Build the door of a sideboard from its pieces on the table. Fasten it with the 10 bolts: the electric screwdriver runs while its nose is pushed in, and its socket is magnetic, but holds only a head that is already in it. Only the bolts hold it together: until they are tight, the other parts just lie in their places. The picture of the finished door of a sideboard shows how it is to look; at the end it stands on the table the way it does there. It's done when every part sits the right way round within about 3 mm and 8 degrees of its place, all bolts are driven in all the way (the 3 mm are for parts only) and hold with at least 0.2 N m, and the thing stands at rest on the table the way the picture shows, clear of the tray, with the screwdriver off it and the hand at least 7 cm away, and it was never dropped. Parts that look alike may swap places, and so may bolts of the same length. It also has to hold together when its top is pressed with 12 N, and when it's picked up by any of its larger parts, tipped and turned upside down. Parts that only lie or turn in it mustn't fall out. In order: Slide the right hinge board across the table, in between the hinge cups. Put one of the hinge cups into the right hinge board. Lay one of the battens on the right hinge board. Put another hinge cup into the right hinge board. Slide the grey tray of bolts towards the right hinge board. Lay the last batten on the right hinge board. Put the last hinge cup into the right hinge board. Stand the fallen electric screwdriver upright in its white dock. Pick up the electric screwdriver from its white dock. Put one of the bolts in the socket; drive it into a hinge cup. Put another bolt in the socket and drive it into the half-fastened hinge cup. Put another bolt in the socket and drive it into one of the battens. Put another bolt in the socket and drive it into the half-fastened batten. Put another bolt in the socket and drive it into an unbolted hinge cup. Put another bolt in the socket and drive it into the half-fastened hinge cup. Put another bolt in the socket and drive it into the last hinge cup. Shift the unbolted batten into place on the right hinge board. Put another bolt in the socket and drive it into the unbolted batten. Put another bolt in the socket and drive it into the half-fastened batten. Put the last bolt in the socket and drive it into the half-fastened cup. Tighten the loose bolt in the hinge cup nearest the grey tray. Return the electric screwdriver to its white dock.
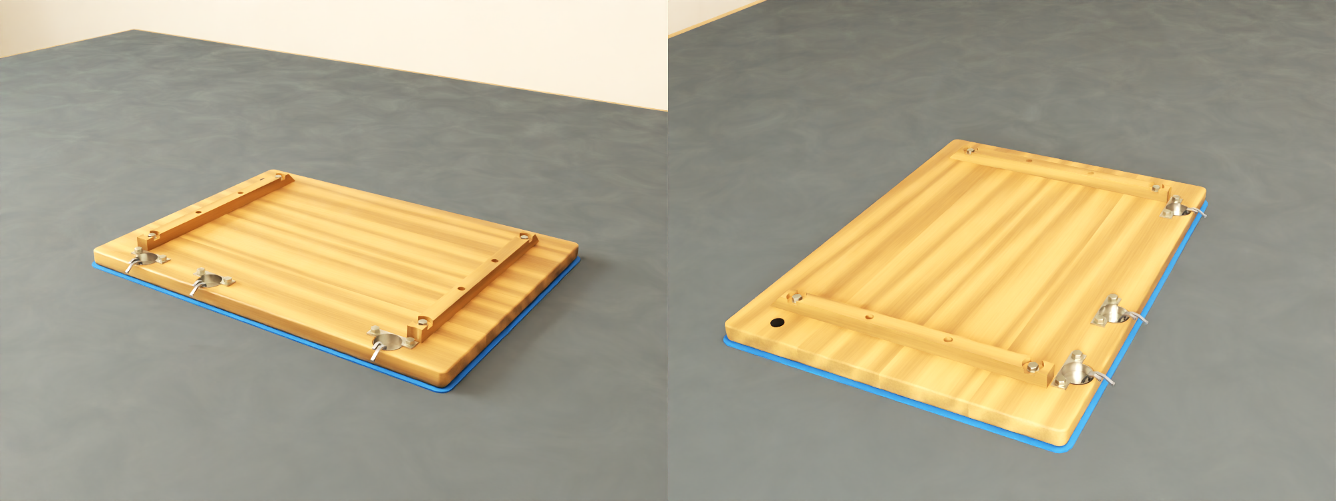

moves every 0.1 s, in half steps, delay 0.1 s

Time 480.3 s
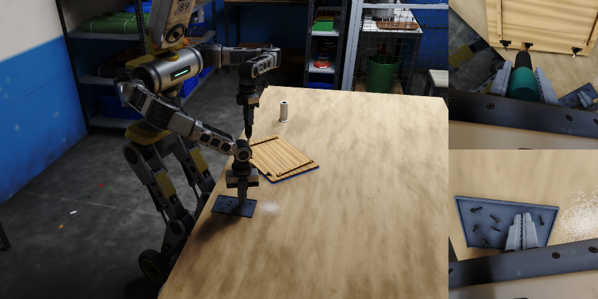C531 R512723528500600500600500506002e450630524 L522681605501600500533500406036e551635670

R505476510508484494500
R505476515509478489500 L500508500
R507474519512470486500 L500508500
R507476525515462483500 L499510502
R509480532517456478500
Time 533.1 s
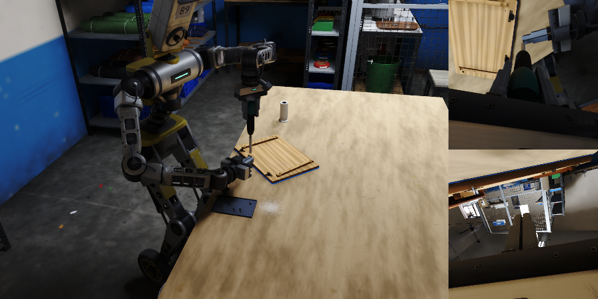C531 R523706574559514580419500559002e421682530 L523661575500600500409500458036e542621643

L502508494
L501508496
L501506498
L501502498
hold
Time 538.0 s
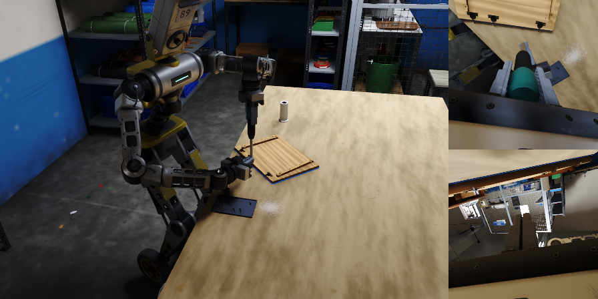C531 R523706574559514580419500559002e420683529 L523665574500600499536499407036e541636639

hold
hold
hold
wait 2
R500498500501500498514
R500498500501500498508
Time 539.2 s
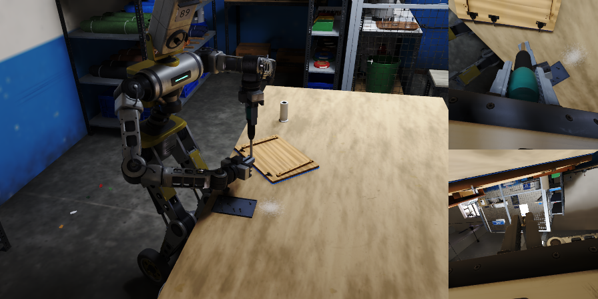C531 R523706574558513580419501559009e420684529 L523665574500600500536500407036e541637639

hold
R500502500500500500515
hold
R500500500499500502486 L500496500e500490503
Re498498499 L500492500
R498498499500500500500 L502488501
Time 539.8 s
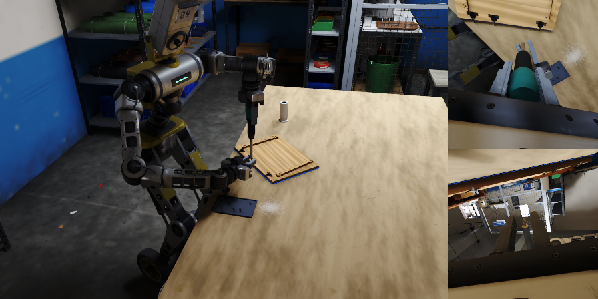C531 R523707574558514580419500559011e420684529 L523665574500600500536500407036e541636639

L500484503e503478505
R497504500497500500500e500498497 L503486505
R498500493490500499500 L506482511e505472515
R493500486483498498500 L510484519e510466525
R489494477471494496500 L512484532e515468537
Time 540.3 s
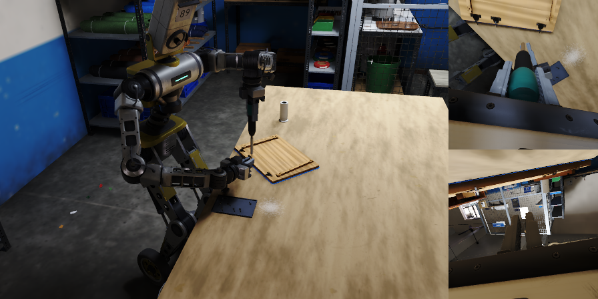C531 R523706573559517579419504559009e420683528 L524661576500600500536500407036e542631641

R484500470461490495505 L507496546e519476548
R483500461454488494500 L503504561e522476562
R480498456449486495500 L498508572502502501500e522480569
R477500453445482497500 L490512581
R478504452446478498504 L484516587
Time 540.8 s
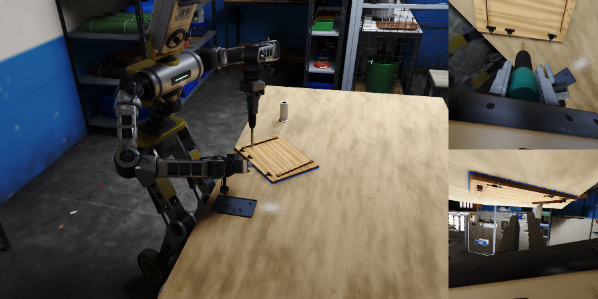C531 R518706563552546572415530543014e418671521 L525662592500600500535500406036e547624656

R478502452446476498500 L482516590502502501500
R477504450448474499500 L480518589e511510576
R477506450451470502500 L482522578
R477508448451468505505 L484526566500502500500
R477508448452468506500 L489528549
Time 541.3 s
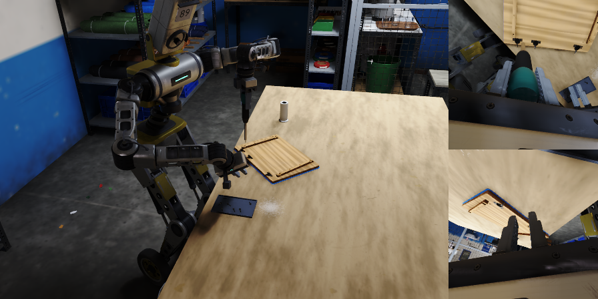C531 R512707549537577553410543501023e420660516 L519668615499600500534500406036e550627677

R475508449454466507500 L494526534
R475510449455462509500 L496524520503500500500
R475512449457462513507 L498520509
R475512449460462515500 L500514500
R477514450463462515500 L500506500
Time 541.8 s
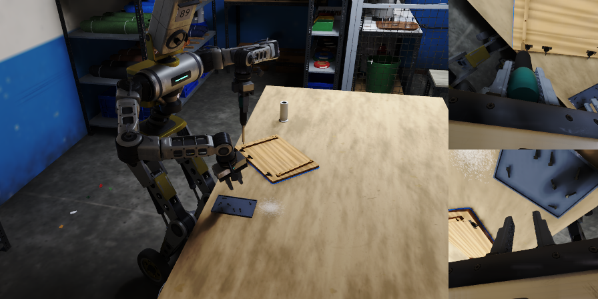C531 R505710534514597521416523451030e425652515 L518675621500600500534501406036e551632684

R479516457468466515500 L500500500
R482520463474472514500
R487522473481480513500
R492520482488486508500
R495518490493492505500
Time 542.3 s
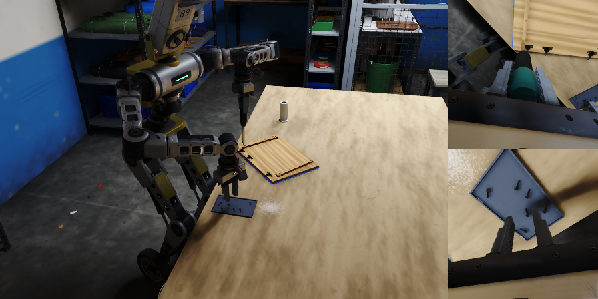C531 R501715525501600501430501429030e430651516 L518675621499600500534501406036e551632684

R497514497
R500508500
hold
hold
hold
hold
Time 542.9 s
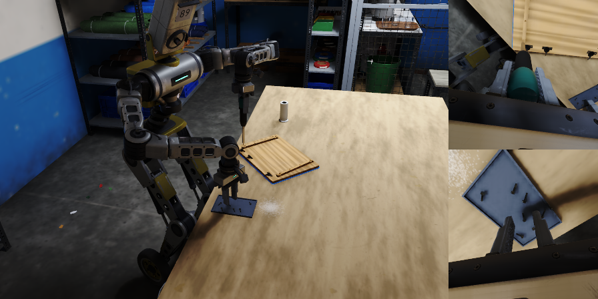C531 R501717524500600500430500428030e430651516 L518675621500600500534501406036e551632684

hold
hold
hold
hold
hold
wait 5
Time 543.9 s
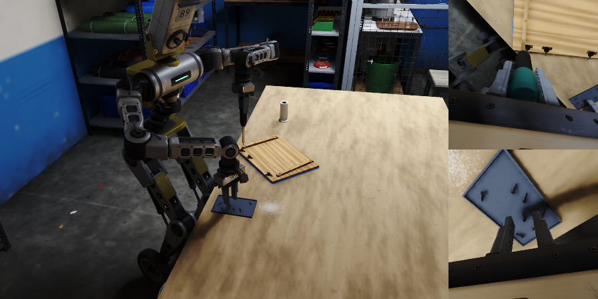C531 R501717524500600500430500428030e430651516 L518675621500600500534501406036e551632684

hold
hold
hold
hold
hold
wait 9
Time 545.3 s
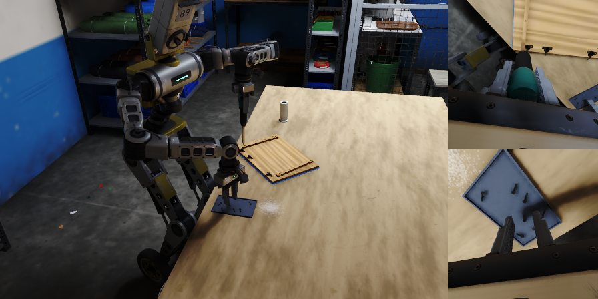C531 R501717524500600500430500428030e430651516 L518675621500600500534501406036e551632684

R500500500500500500492
R500504500 L502500501
R500510500500500500485 L503502500
R499518502500502500500 L504504501
R500524503 L504506501
R500522503500502497500 L504506501
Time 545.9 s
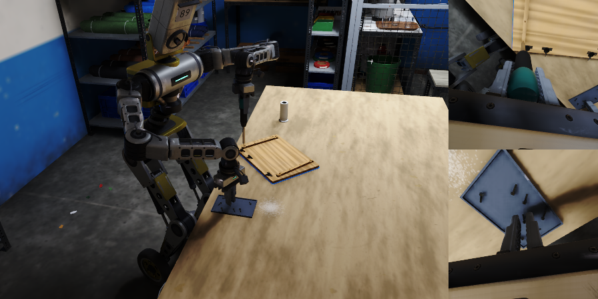C531 R501720524500600500430500429010e430653517 L519676621500600500534501406036e551633685

R499516502 L500504500
R498510499 L498502499
R500506500
hold
R500502500500500500490
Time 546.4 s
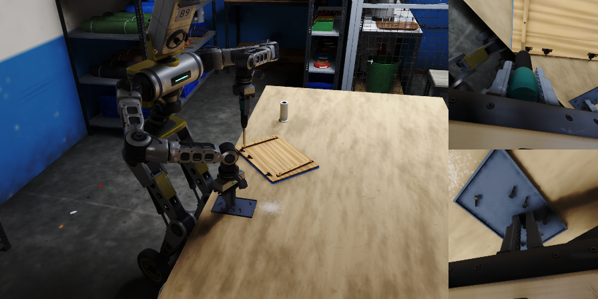C531 R501723524501600500429501429010e430654517 L519678621500600500534501406036e551633685

hold
L502500501
hold
L500498500
hold
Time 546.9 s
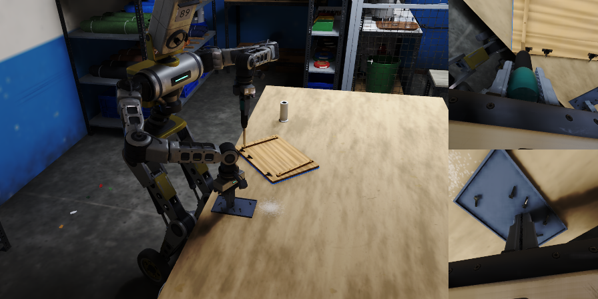C531 R501723524501600500429501429002e430654517 L519678622499600500534501406036e551633686

L500498500
hold
L499500502
hold
L498500499
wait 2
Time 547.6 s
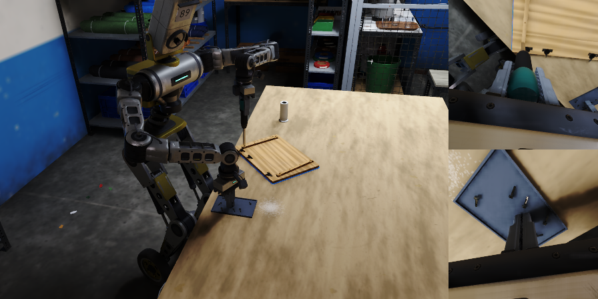C531 R501723524501600500429501429002e430654517 L519678622500600500534501406036e551633685

hold
L501500498
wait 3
L499498502
hold
hold
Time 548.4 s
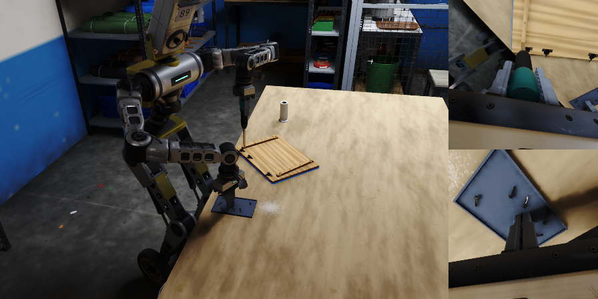C531 R501723524501600500429501429002e430654517 L519678621500600501534501406036e551633685

hold
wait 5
L500502500
L500508500
L500514500
L500514500
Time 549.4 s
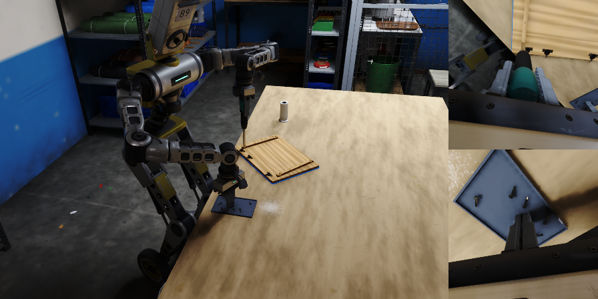C531 R501723524501600500429501429002e430654517 L519679622500600500534501406036e551634685

L500516500
hold
hold
hold
L502508501
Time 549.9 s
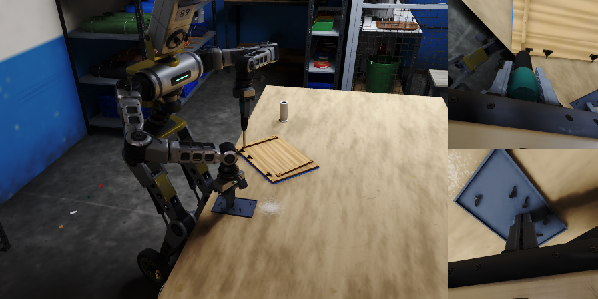C531 R501723524501600500429501429002e430654517 L519681621500600500534501406036e551635685

hold
L499508502
hold
L498508499
L501508498
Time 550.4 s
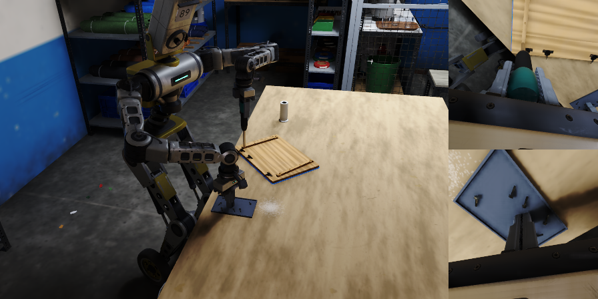C531 R501723524501600500429501429002e430654517 L519681622500600500534500406036e551635686

hold
hold
hold
hold
hold
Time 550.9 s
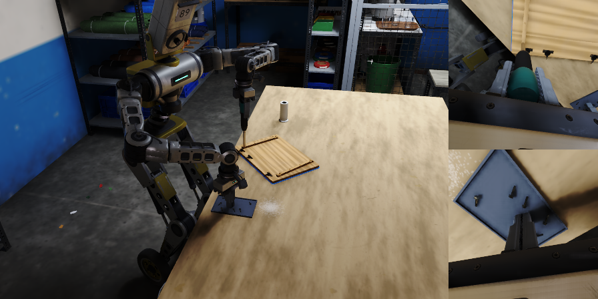C531 R501723524501600500429501429002e430654517 L519681621500600501534501406036e551635685

hold
hold
hold
L500508500
hold
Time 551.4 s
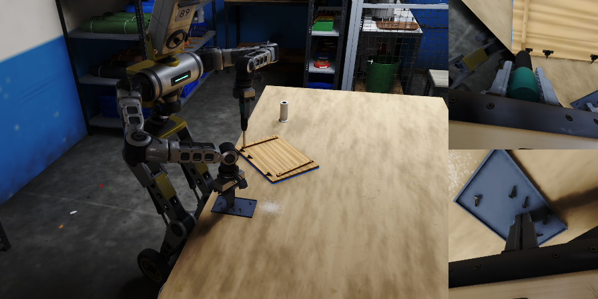C531 R501723524501600500429501429002e430654517 L519681621500600501534501406036e551635685

hold
hold
R500498500 L500508500
R500494500
R503486503503502500500
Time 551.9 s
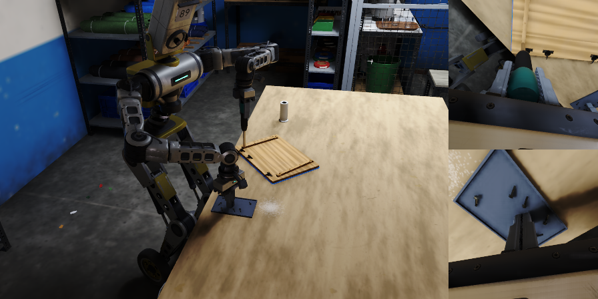C531 R501723524501600500429501429002e430654517 L519681621500600501534501406036e551635685

R505480507505506497500
R508476515510512495500 L500508500
R511474523515518492500
R516472530522524487500
R518472537527528487500
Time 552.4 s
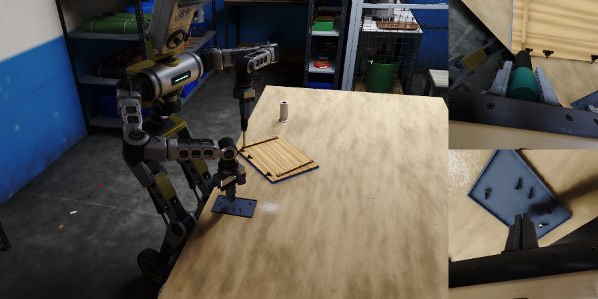C531 R503717529506599509422511438002e427653516 L519681621500600501534501406036e551635685

R521472545533534487500 L500508500
R523476550539538486500
R525480551542538486500
R526482552543536487500 L500508500
R526484552546536490500
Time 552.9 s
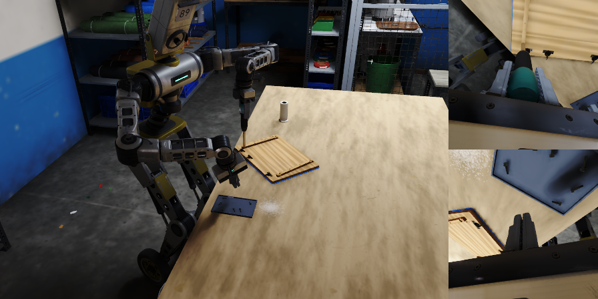C531 R509710542526589537410536475002e422657516 L519682621500600501534501406036e551635685

R526486552548534494500
R525486551549532495500
R525488551551530497500 L500508500
R523490550551528500500
R523492550552524501500
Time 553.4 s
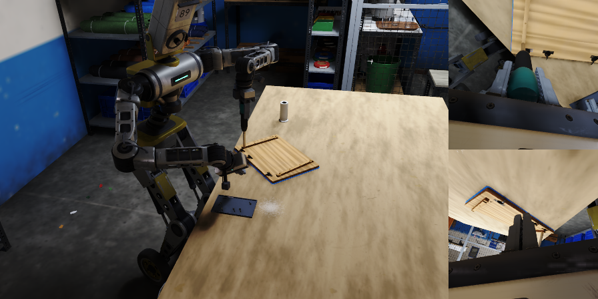C531 R515706556544565562411540522002e419666518 L519682621500600501534501406036e551635685

R522494548554522502500
R523496547555520503500 L500508500
R523498544553516504500
R518500540547514504500
R513502533539510505500
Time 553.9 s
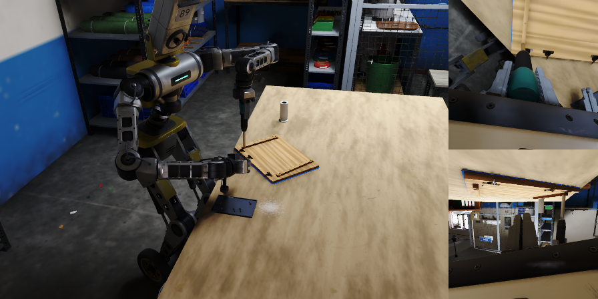C531 R520705568555534577416519551002e419676524 L519682621500600501534501406036e551635685

R512504526531506504500
R510504516523504501500
R506506511516502500500
R503504505507502501500
R500504503
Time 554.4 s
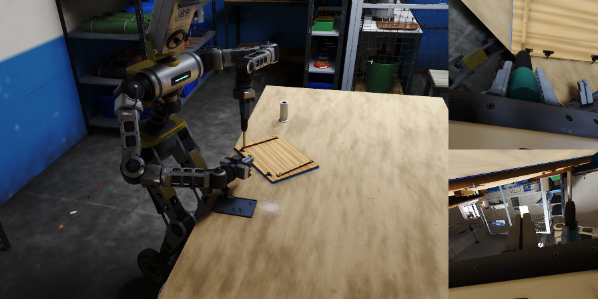C531 R523705574559514580419501559002e420684530 L519682621500600501534501406036e551635685

hold
hold
hold
hold
hold
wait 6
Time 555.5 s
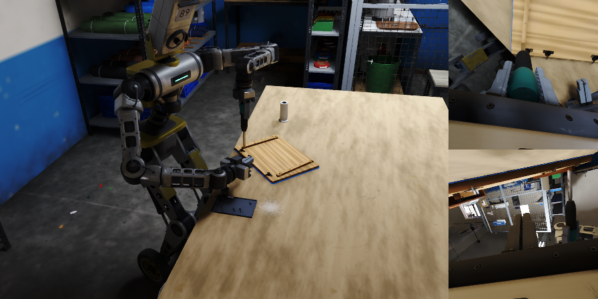C531 R523706574559514580420501559002e420685530 L519682621500600501534501406036e551635685

L500506500
L500504500
L500502500
L500498500
L500492503
L500484503
L500472500500502500500
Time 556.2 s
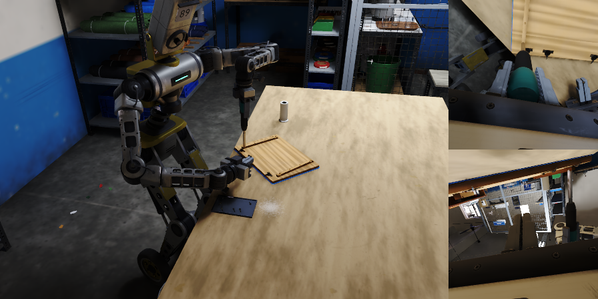C531 R523706574559514580420500559002e420685530 L519681622500600500534500406036e551635686

R500500500 L501464496500504500500
L502464489500512500500
L505464483500520500500
L507464474500528500500
L508466467500536500500
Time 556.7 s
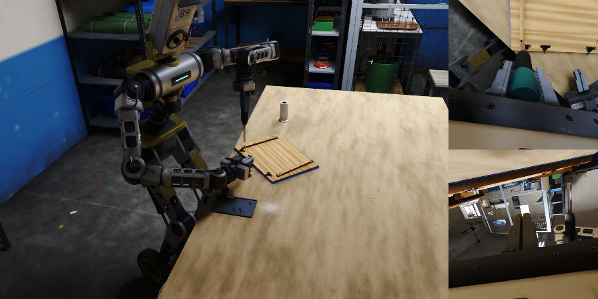C531 R523706574559514580420501559002e420685530 L519672620499600500525500403036e551631683

L512472460500546500500e499486465
Re503496497 L511476454500552500500e496472465
L511476451499556502500
L512476450497558500500e496484459
L514480448498558499500e492478461
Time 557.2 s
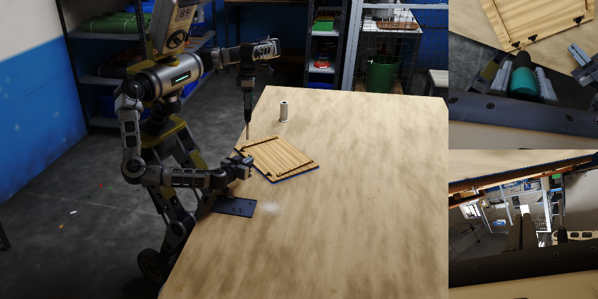C531 R523706574559514580420501559002e420684529 L522665608499600501481501402036e550626673

L514478448498556499500e488470463
L512476450500558500500
L512476452500558500500e489486458
L510482453498554499500e486478461
L507484450497550500500e483474464
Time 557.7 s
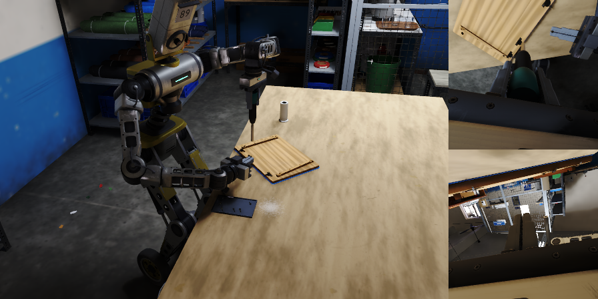C531 R523706574559514580420501560002e420684529 L526659594499600501433500426036e548621661

L500488452499542502500
L494494455500534500500
L489500458498524499500
L485506463498516499500
L484510470
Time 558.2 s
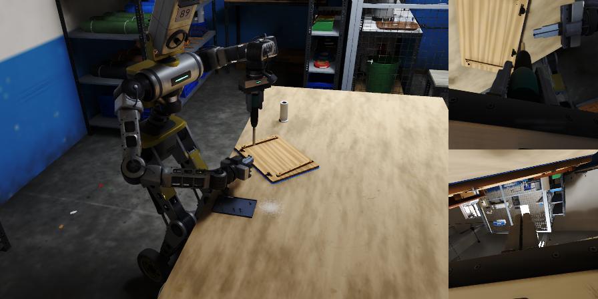C531 R523706574559514580420500559002e420684529 L526657581499600500410500456036e543618648

L484510476500502500500
L488510484
L491508489
L494504495
L497500497
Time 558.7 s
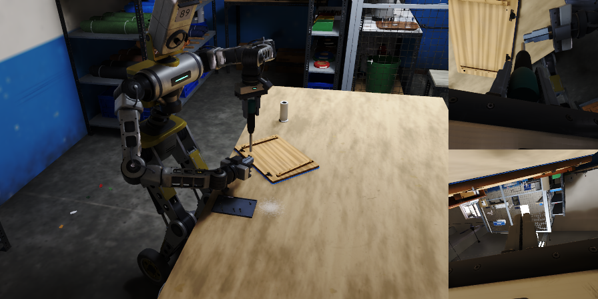C531 R523706574559514580420500559002e420684529 L523660576499600501409500458036e541620644

hold
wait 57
L500500500
L501504498
L502506494
L501508493
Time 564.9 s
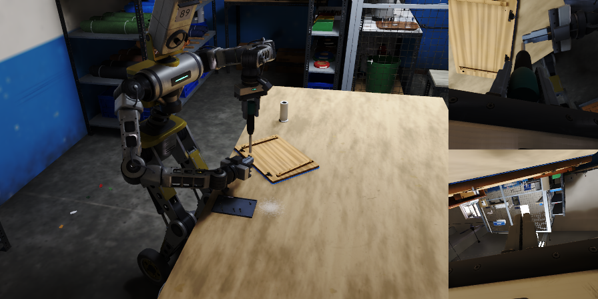C531 R523706574559514580420500559002e420684529 L523661575499600500409500458036e541620643

L502510494
R500498500 L503508497
L501504498
L498502499
hold
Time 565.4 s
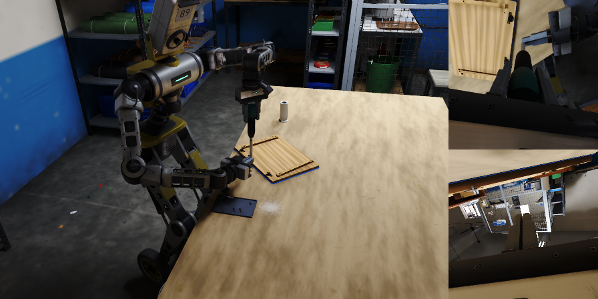C531 R523706574559514580420500559002e420684529 L523663574499600500409500458036e541621642

L500498500
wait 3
L500498500
L500502500
L500504500500494500500
L500504503500480500500
L500502503500468500500
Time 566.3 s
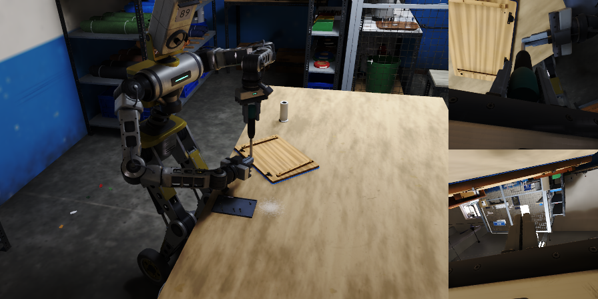C531 R523706574559514580420500559002e420684529 L523664574500600500411500455036e541622642

L500500503500462500500
L499498502500462500500
L497500500500462500500
L498500499502462501500
L500500497502462501500
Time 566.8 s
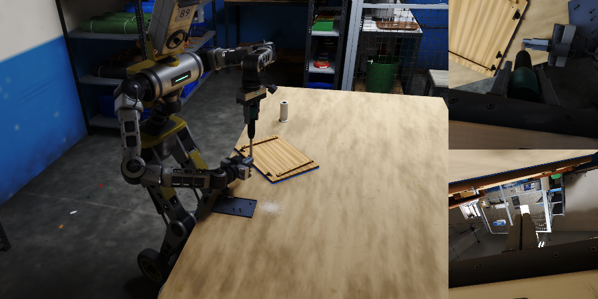C531 R523706574559514580420500559001e420684529 L523664574500600500430500429036e541622643

L500500497500462500500
L501500498500462500500
L504500501499462502500
L503500503499462502500
L502500504498462499500
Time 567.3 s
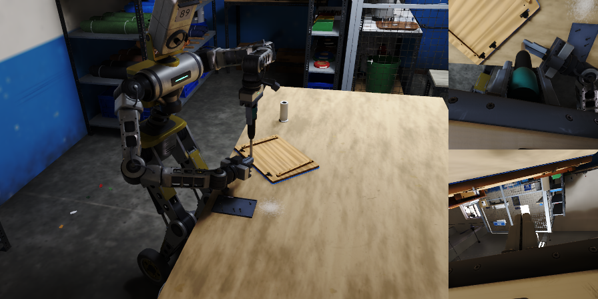C531 R523706574559514579420500560001e420684529 L523665574499600500460500408036e541621643

L499500504500462497500
L499500504501462498500
L497500503500462500500
L497500500500462500500
L498500499502462501500
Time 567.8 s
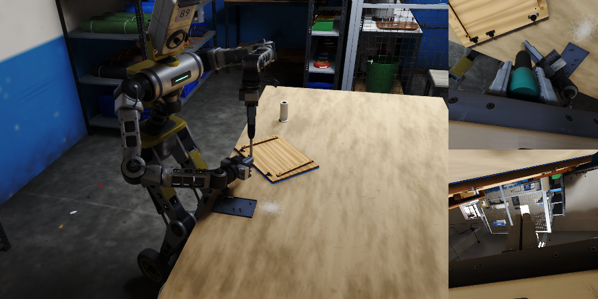C531 R523706574559514580419500559001e420684529 L523665574500600499495499400036e542621644

L500500497502462501500
L500500500500464500500
L500500500500464500500
L502500501500462500500
L499500502500474500500
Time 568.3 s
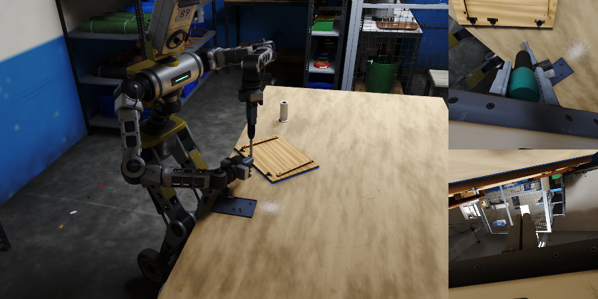C531 R523706574559514580420500559001e420684529 L523665574500600500534500406036e541621644

L499500502500504500500
L500502500500518500500
L500502500500500500500
L500500500500486500500
L500500500500498500500
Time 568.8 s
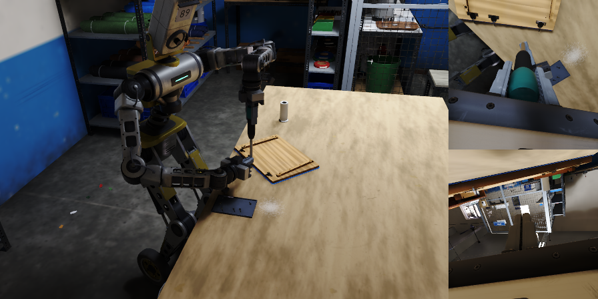C531 R523706574559514580420500559001e420684529 L523665574500600499537500407036e541621644

L500500500500508500500
L500500500500506500500
hold
hold
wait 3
R500500500501500498500
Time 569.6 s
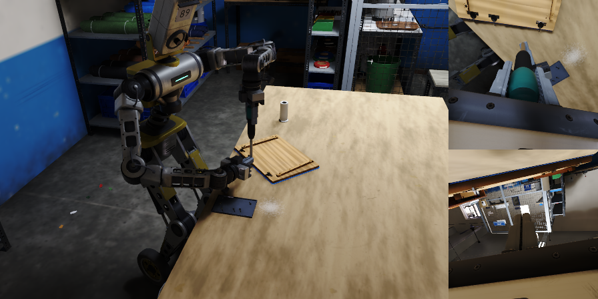C531 R523706574559514580420500559001e420684529 L523665574500600499536500407036e542621644

hold
hold
R500498500
hold
hold
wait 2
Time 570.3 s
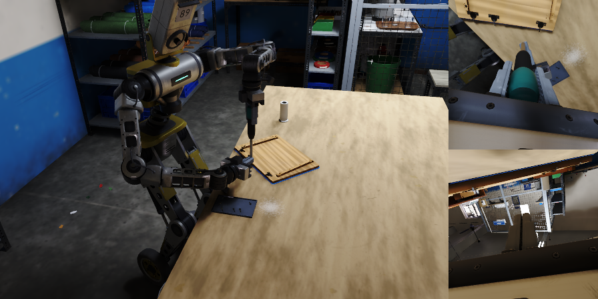C531 R523706574559514580420501559001e420684529 L523665574500600499536500407036e542621644

hold
R500500500500500500515
R500500500500500500509
hold
hold
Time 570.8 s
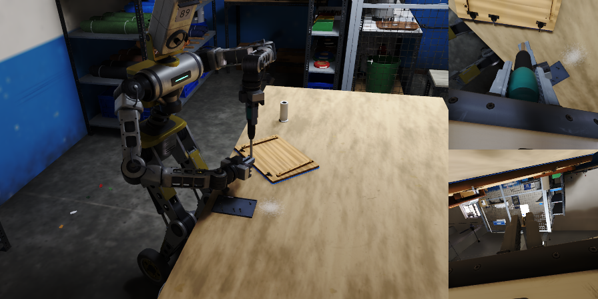C531 R523706574559514580420501559010e420684529 L523665574500600499536500407036e542621644

R500500500500500500497
hold
R500500500500500500505
hold
L500494500
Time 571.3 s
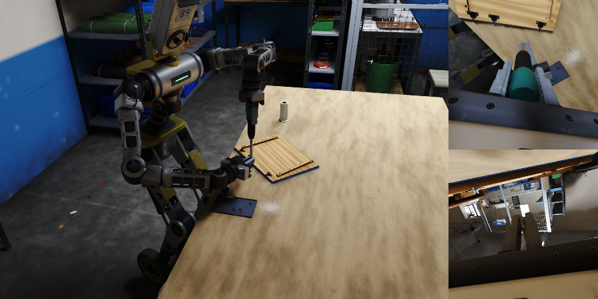C531 R523706574559514580420501559009e420684529 L523665574500600499536500407036e542621644

L500490500
L500486503
R498500499 L502482504
R498500493495500503500 L508480509
R496498483488498505500 L512482516
